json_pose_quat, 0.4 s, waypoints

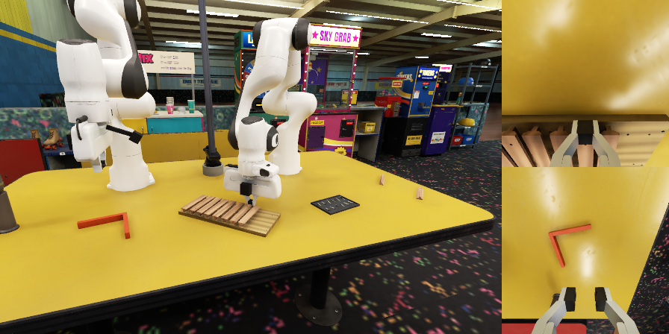R 471 -356 214, 0 0 -100, 100 0 0, 22. L 417 64 29, 0 0 -100, 68 74 0, 0. Camera 1155 -174 401, -91 29 -30, 30 95 1
{"right": {"position": [0.471, -0.356, 0.214], "rotation": [0.000, -0.707, -0.707, 0.001], "gripper": 0.022}, "left": {"position": [0.417, 0.064, 0.029], "rotation": [0.001, 0.363, 0.932, 0.001], "gripper": 0.000}}

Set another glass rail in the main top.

{"right": {"position": [0.471, -0.357, 0.214]}, "left": {"position": [0.412, 0.074, 0.058]}}
